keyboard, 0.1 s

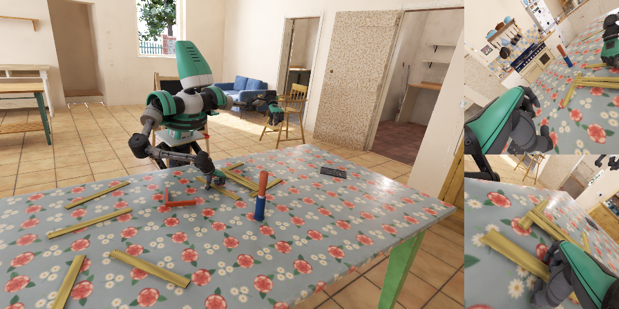R -50 668 1162, 0 100 2, 66 -2 75, 25, tips 17 19 106, 16 75 107, 6 44 74, -10 40 66, -21 40 59. L 267 416 1470, 6 97 -25, -21 26 94, 24, tips 17 -19 106, 17 -74 107, 6 -43 74, -10 -40 67, -21 -39 59. Base. Camera 1424, 2 38 92, 100 -6 0

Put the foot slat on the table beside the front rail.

R> r1 index -1 -1 0 L> x1
